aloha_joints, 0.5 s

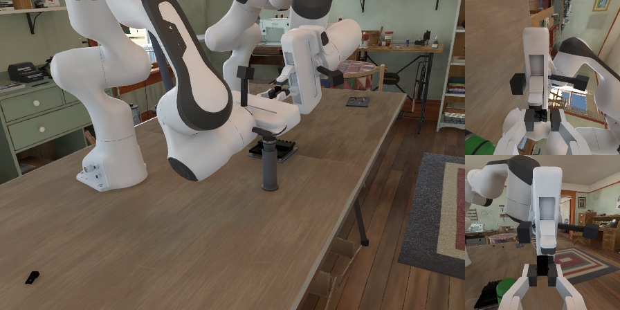R joints -41 19 19 138 91 103 -153, 543 -311 1041, 29 90 32, 95 -30 -3, 12. L joints 31 45 19 74 72 53 -19, 557 -292 1058, -29 -90 -32, -7 -31 95, 19. Camera 875 -1063 1251, -47 79 -39, 87 49 -6
[0.546, 0.792, 0.325, 1.299, 1.264, 0.921, -0.334, 0.24, -0.708, 0.333, 0.335, 2.409, 1.591, 1.795, -2.674, 0.15]

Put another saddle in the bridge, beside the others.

[0.548, 0.795, 0.325, 1.295, 1.263, 0.919, -0.332, 0.09, -0.708, 0.333, 0.335, 2.409, 1.591, 1.795, -2.674, 0.10]
